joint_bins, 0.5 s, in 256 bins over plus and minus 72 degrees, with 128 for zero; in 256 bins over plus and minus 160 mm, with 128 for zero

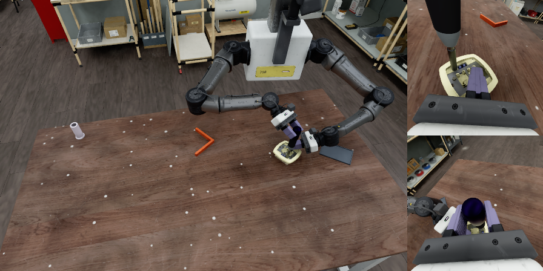R joints 80 34 -81 121 33 -55 -120, 539 0 978, 69 58 -43, 64 -77 0, 37. L joints 69 43 -90 104 -42 26 -74, 493 35 828, 3 -94 -34, -100 -3 0, 0. Torso joints 207. Base. Camera 1287 -385 1824, -66 -1 -75, 1 100 -2

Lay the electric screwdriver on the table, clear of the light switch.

131 128 129 128 132 127 127 74 128 128 128 128 128 128 128 0 128 128 128 128
